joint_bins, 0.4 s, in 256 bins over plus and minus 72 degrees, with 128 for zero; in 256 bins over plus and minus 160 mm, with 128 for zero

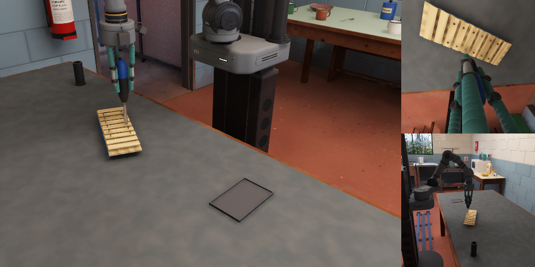R joints -43 66 23 112 -13 52 -79, 482 -23 170, 0 0 -100, 66 -75 0, 34. Torso joints 739. Base. Camera 1081 915 612, -62 -61 -49, -71 71 1

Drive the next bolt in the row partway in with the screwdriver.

129 126 126 128 127 131 121 40 128 128 128 128
